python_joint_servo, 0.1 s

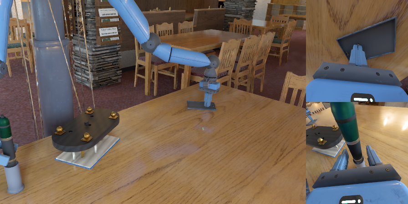R joints 41 16 67 66 -97 79, 517 -331 125, 47 79 -39, 86 -51 0, 55. L joints 54 28 53 0 -81 54, 378 632 15, 1 0 -100, -95 -32 -1, 2. Torso joints 724. Base. Camera 1291 -403 573, -74 55 -38, 58 81 3
right.servo_j([0.722, 0.271, 1.172, 1.153, -1.690, 1.374])
right.gripper.move(0.055)
left.servo_j([0.951, 0.491, 0.918, -0.002, -1.409, 0.940])
left.gripper.move(0.002)
torso.move(0.724)
base.move(0.000, 0.000, 0.000)

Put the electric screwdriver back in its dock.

right.servo_j([0.721, 0.271, 1.173, 1.153, -1.689, 1.375])
right.gripper.move(0.058)
left.servo_j([0.951, 0.494, 0.905, -0.002, -1.401, 0.940])
left.gripper.move(0.000)
